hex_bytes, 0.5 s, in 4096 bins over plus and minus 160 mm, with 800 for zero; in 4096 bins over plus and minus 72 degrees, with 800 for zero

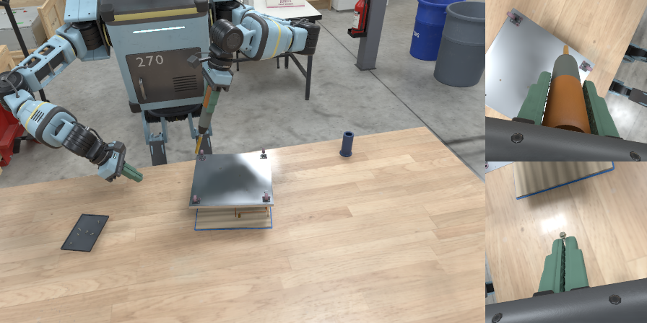R -356 767 906, 59 79 16, 4 17 -99, 2. L -123 567 988, -32 94 -9, -36 -3 93, 34. Base. Camera 927, -2 62 78, 100 4 0

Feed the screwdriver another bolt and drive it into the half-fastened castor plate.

9C070B81B81D8AA670FFFBBA8539BD7E58FC802FDE800800800
